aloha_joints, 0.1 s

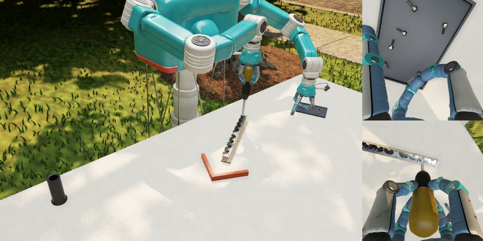R joints 78 17 -67 103 80 -97 14, 331 24 223, 0 1 -100, 8 100 1, 26, tips 0 -19 123, 20 0 123, 0 21 123, -19 0 123. L joints 37 57 -57 94 -116 74 41, 423 349 16, 0 0 -100, 100 -1 0, 0, tips 0 6 110, 87 0 116, 0 -6 110, -82 0 119. Torso joints 492. Base. Camera 1002 -911 734, -64 56 -53, 66 75 0
[0.648, 0.995, -0.998, 1.640, -2.021, 1.298, 0.722, 0.00, 0.000, 0.006, 0.110, 0.087, 0.000, 0.116, 0.000, -0.006, 0.110, -0.082, 0.000, 0.119, 1.369, 0.290, -1.174, 1.806, 1.394, -1.700, 0.242, 0.21, 0.000, -0.019, 0.123, 0.020, 0.000, 0.123, 0.000, 0.021, 0.123, -0.019, 0.000, 0.123, 0.492, 0.000, 0.000, 0.000]

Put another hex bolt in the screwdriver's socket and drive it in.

[0.653, 1.002, -0.994, 1.650, -2.015, 1.307, 0.725, 0.00, 0.000, 0.004, 0.108, 0.087, 0.000, 0.116, 0.000, -0.001, 0.107, -0.079, 0.000, 0.121, 1.370, 0.290, -1.173, 1.807, 1.396, -1.701, 0.243, 0.09, -0.001, 0.005, 0.109, -0.009, -0.001, 0.104, -0.006, -0.014, 0.099, 0.014, 0.000, 0.100, 0.492, 0.000, 0.000, 0.000]
